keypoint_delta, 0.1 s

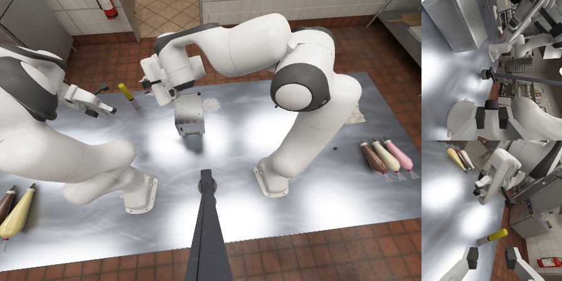R -292 556 493, -93 34 -10, -32 -67 67, 36. L -447 598 400, 92 32 -22, 27 -93 -25, 18. Camera 889, 0 92 39, 100 0 0

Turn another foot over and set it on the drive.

R500500500500500500500500500 L532500530498482489513467500
